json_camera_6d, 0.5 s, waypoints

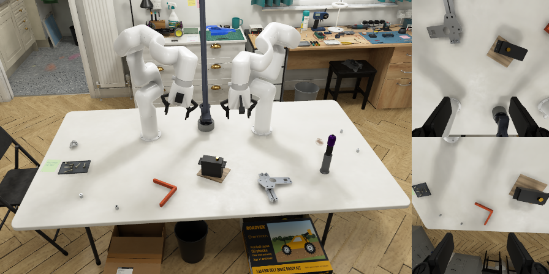R -131 -106 1579, -23 83 51, 97 25 3, 83. L 153 -103 1655, 2 82 58, -100 5 -4, 89. Camera 1938, -2 -82 -58
{"right": {"position": [-0.131, -0.106, 1.579], "rotation": [0.100, -0.504, 0.858, 0.967, 0.251, 0.035], "gripper": 0.083}, "left": {"position": [0.153, -0.103, 1.655], "rotation": [0.062, 0.574, -0.816, -0.998, 0.048, -0.042], "gripper": 0.089}}

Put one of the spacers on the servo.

{"right": {"position": [-0.218, -0.002, 1.558], "rotation": [0.257, -0.373, 0.891, 0.885, 0.461, -0.063], "gripper": 0.051}, "left": {"position": [0.153, -0.103, 1.655], "rotation": [0.062, 0.574, -0.816, -0.998, 0.048, -0.042], "gripper": 0.089}}
